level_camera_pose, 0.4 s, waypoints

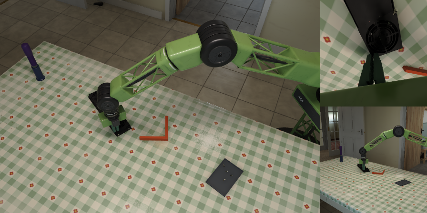R -206 1060 703, 0 100 0, 88 0 47, 4. Base. Camera 1084, 0 78 63, 100 0 0
R449765426500600500588500547004 B500500500

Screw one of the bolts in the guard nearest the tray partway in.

R449765426500600500588500547000
